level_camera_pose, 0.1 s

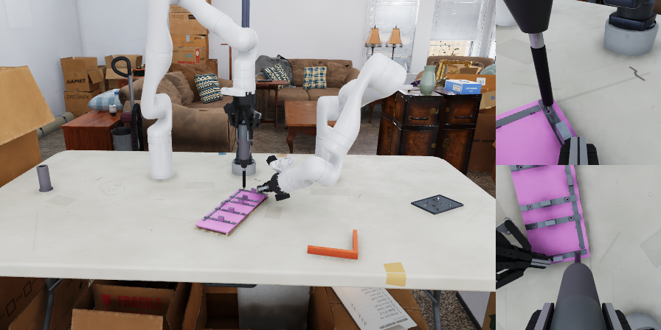R -12 354 1347, 0 100 1, -81 0 58, 38. L 53 545 1307, -51 47 72, 82 0 57, 0. Camera 585, 0 33 94, 100 0 0
R497589587500600501419500558038 L513636577449547572582500557000

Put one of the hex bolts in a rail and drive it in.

R497589586500600501419500558028 L513638576449548571582500558000
